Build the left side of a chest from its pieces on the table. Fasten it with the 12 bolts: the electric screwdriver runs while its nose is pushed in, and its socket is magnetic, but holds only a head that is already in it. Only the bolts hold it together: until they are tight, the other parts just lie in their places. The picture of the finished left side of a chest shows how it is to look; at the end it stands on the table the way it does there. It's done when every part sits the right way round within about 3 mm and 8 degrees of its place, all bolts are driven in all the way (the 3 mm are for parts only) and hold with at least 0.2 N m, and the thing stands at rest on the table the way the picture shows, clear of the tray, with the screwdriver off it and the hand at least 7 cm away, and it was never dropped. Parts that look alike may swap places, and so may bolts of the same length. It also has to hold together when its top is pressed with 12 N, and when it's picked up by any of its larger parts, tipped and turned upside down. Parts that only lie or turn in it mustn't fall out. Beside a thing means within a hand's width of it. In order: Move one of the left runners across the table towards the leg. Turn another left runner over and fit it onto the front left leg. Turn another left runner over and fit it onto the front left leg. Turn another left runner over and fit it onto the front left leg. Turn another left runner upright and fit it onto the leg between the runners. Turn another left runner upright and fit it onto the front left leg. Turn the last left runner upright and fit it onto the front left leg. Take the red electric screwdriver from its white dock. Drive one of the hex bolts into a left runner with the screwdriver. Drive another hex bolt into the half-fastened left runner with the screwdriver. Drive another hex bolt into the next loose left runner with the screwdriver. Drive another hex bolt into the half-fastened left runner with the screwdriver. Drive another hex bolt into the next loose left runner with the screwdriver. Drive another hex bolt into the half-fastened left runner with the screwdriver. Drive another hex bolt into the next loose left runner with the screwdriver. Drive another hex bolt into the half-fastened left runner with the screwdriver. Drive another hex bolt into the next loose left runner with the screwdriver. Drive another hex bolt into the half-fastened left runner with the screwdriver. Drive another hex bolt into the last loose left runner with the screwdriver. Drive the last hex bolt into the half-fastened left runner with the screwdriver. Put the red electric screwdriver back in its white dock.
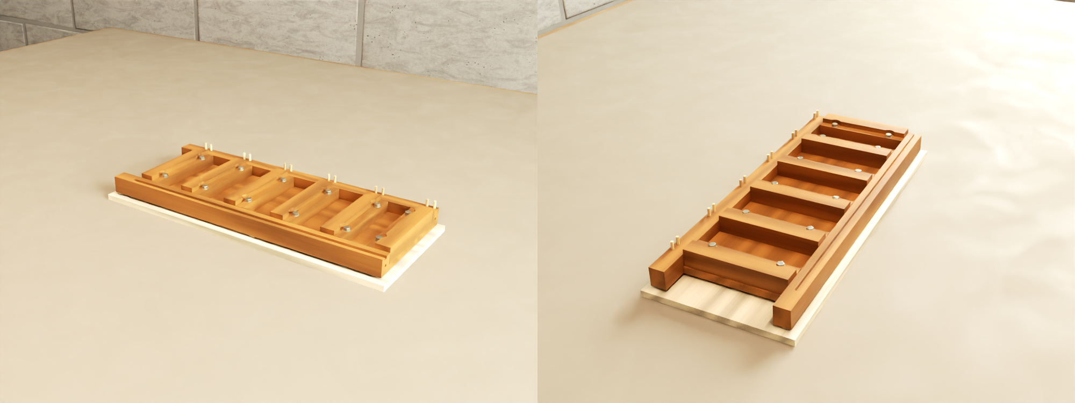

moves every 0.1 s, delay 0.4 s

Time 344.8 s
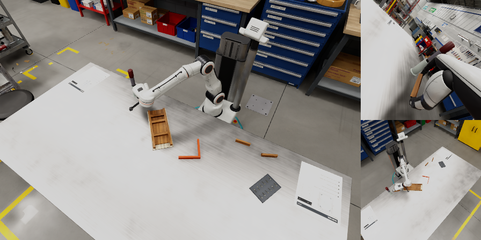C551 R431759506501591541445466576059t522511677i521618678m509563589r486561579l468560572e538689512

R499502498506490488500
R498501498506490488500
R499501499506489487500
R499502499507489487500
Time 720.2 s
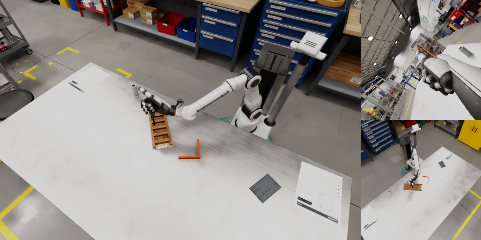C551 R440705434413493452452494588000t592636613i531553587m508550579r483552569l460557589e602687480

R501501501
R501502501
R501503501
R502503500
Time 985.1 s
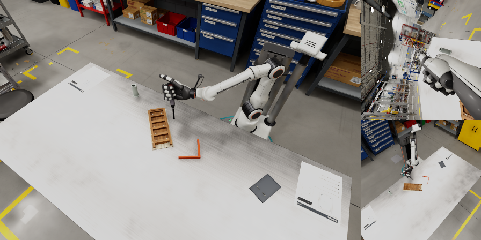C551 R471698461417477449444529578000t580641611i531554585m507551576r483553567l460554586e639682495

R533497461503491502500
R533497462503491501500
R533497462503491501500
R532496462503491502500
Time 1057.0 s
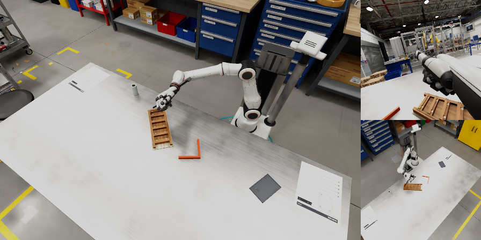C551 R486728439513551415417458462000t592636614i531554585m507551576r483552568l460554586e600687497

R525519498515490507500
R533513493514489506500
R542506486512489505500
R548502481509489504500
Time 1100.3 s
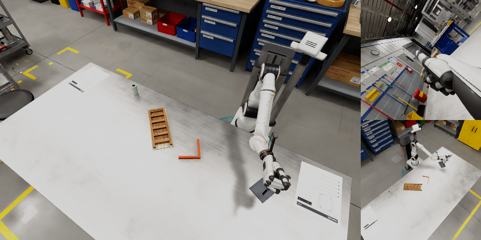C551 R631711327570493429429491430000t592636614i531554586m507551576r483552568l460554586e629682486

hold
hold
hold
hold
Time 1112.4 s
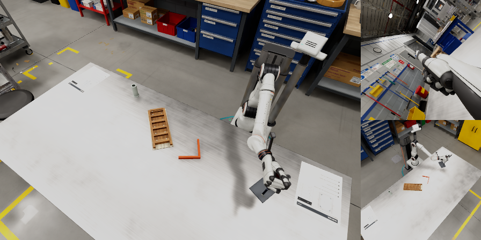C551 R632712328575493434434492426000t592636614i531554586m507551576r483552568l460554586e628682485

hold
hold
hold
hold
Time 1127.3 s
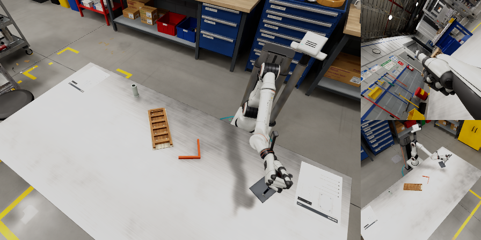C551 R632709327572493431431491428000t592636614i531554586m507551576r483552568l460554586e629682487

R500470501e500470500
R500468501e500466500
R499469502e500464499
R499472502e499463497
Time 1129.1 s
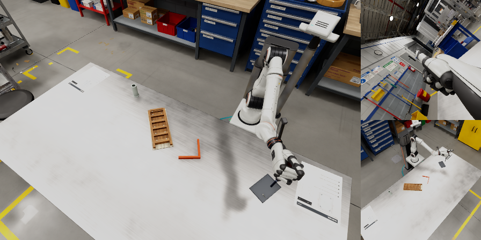C551 R632684327572493431431491428000t592636614i531554586m507551576r483552568l460554586e629657487

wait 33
R505499502501499504500
R511499504500497507500
R518500506499495510500
R524503508499493513500
R527505510499491515500
R528507512499491515500
R527509514499491516500
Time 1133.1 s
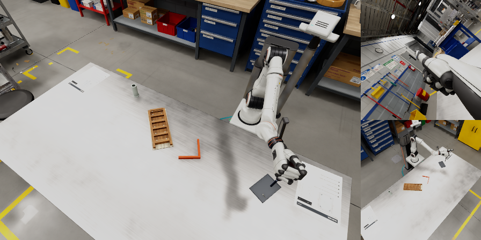C551 R635685328574496433433488427000t592636614i531554586m507551576r483552568l460554586e629656487

R526510515499490516500
R523511515498490516500
R521514516498490516500
R520515517499490516500
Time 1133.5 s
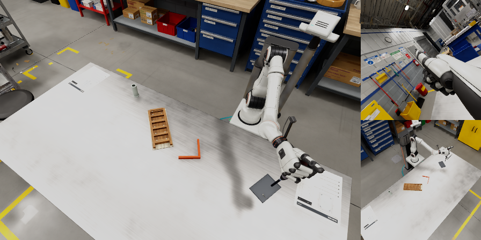C551 R647688332580510441445474420000t592636614i531554586m507551576r483552568l460554586e630656489

R519516517499490517500
R517517517498489517500
R515520518499489517500
R512524519500489517500
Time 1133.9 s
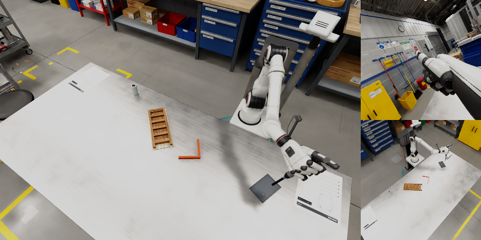C551 R658695339583528452464461415000t592636614i531554586m507551576r483552568l460554586e630656491

R509527520500489516500
R506529521500489516500
R504528521500489516500
R502527520499489516500
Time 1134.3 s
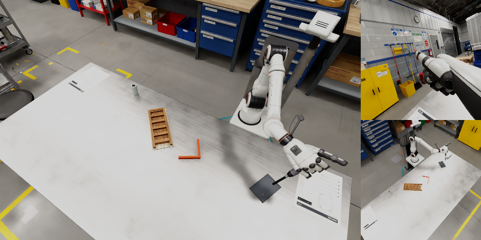C551 R666705347580547463487454412000t592636614i531554586m507551576r483552568l460554586e630656492

R500527520499488517500
R497525521500488517500
R495524521500489516500
R492523520500489516500
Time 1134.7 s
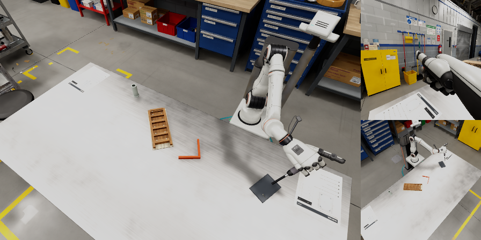C551 R669719356572564475511453412000t592636614i531554586m507551576r483552568l460554586e630656492

R490523520500488516500
R487522520500488516500
R485522520500488516500
R483520519499488516500
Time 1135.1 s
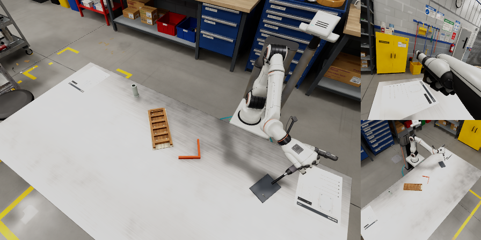C551 R668732366559579485536457417000t592636614i531554586m507551576r483552568l460554586e630656493

R481519518500488516500
R478518517500488516500
R476517517500488516500
R475515516501488515500
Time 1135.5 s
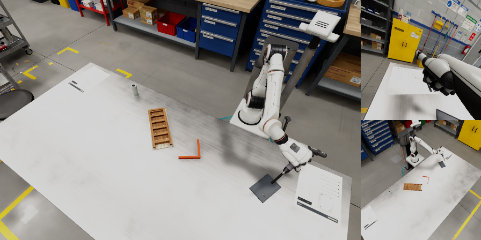C551 R662744375542591493558467425000t592636614i531554586m507551576r483552568l460554586e630656493

R475513513501488515500
R482508508501492510500
R493502503
R498499501500500502500
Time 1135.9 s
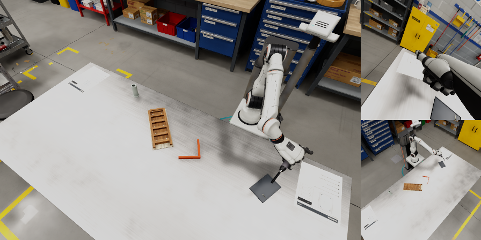C551 R652753383521598497576482438000t592636614i531554586m507551576r483552568l460554586e631656494

hold
hold
hold
R495501502499498503500
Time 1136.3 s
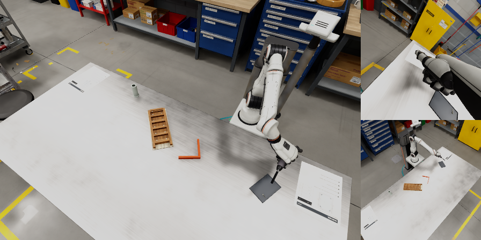C551 R644757387509600500584493447000t592636614i531554586m507551576r483552568l460554586e630656492

R484505507499493508500
R475508511499490512500
R471508512500488514500
R470506510501488515500
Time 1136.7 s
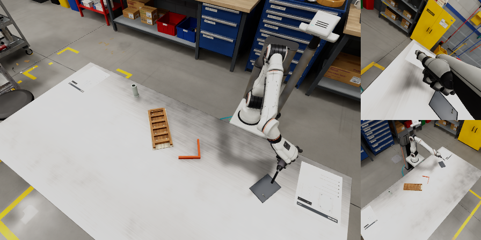C551 R643757387507600500584494447000t592636614i531554586m507551576r483552568l460554586e630656493

R470503508501488515500
R469500507501488515500
R467498506501488515500
R465496504502488515500
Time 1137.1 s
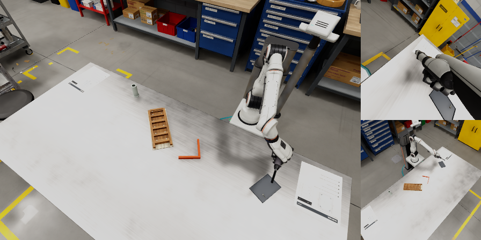C551 R633761391493600500591507458000t592636614i531554586m507551576r483552568l460554586e630656493

R465494503502489515500
R466494503503489515500
R466495502503488515500
R467496501504488515500
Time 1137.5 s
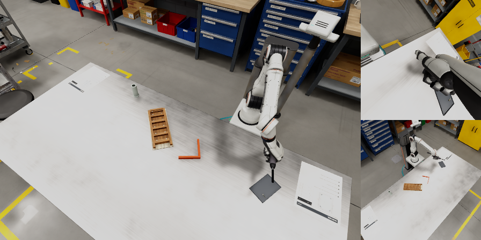C551 R616761394469595498593530478000t592636614i531554586m507551576r483552568l460554586e630656491

R468495501505489514500
R469495500505489514500
R471494498505489513500
R474493496505489513500
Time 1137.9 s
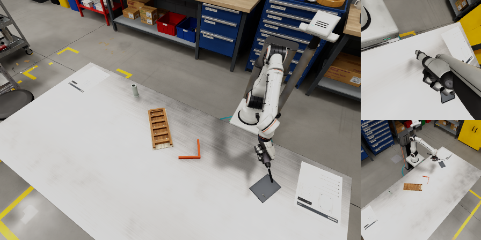C551 R602759395452588495588547494000t592636614i531554586m507551576r483552568l460554586e630656490

R475493494506489512500
R476493493506489512500
R477493490507489512500
R479494489507489512500
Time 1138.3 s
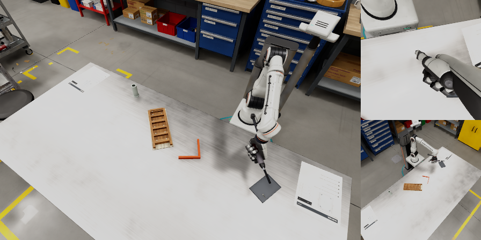C551 R587757394437577492576563513000t592636614i531554586m507551577r483552568l460554586e629657486

R481495488507489512500
R483496486508488511500
R485498484509488511500
R487500484508489510500
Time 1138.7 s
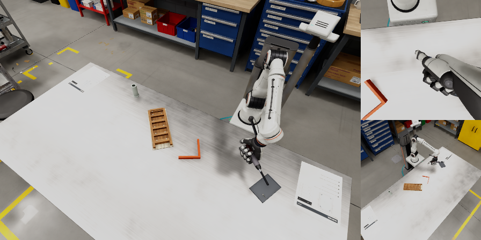C551 R576753391426566488560573532000t592636614i531554586m507551577r483552568l460554586e628657480

R489502486507491508500
R493504488506493506500
R496507491505495504500
R498508495504497502500
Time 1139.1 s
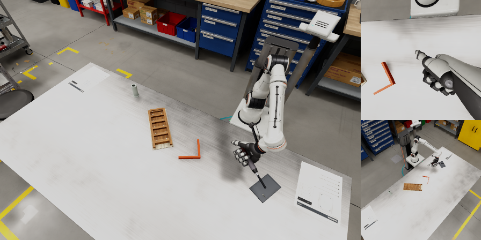C551 R567752384418555482540576551000t592636614i531554586m507551577r483552568l460554586e627659471

R499506499
R500504501
R500501501500500499500
R500499501500500498500
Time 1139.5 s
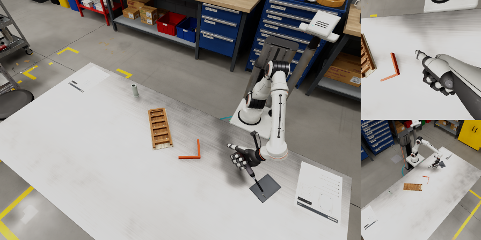C551 R564754378415548478526574563000t592636614i531554586m507551577r483552568l460554586e626662463

R500498501500500497500
hold
hold
hold
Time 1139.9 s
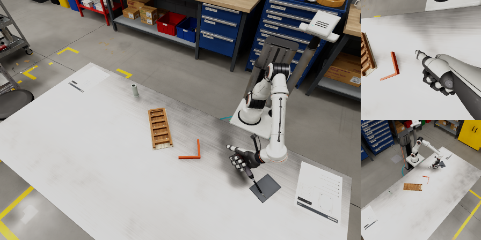C551 R563756377415547478524573564000t592636614i531554586m507551577r483552568l460554586e626663460

hold
hold
hold
hold
R500499501
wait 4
R500499501500500498500
hold
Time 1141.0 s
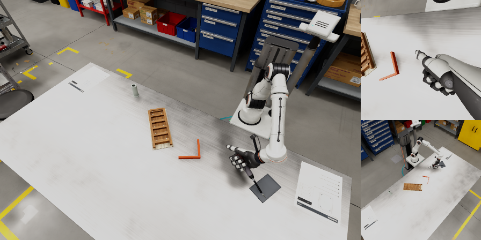C551 R563756377415549478525572565000t592636614i531554586m507551577r483552568l460554586e626663460

hold
R500498502
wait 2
R501499500
R502500500
R503500500
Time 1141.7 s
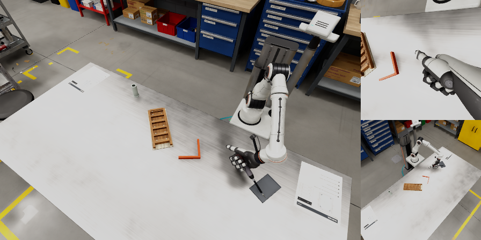C551 R563756377416549479525572565000t592636614i531554586m507551577r483552568l460554586e626663460

R502500499
R502499498
R502499498
R502499499
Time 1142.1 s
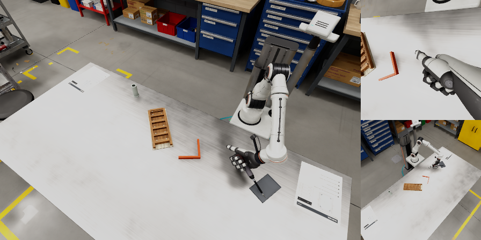C551 R564756377416549479525572565000t592636614i531554586m507551577r483552568l460554586e626663460

R501499499
R501499500
R501500500
R501500500
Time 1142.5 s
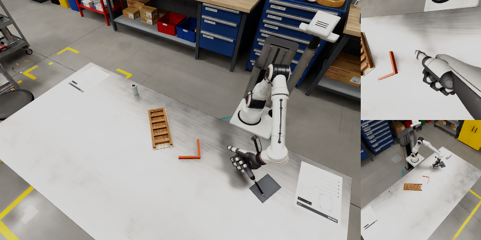C551 R565757376416549479525572565000t592636614i531554586m507551577r483552568l460554586e626663459

R501499500
R501499500
R501499499
R501499499
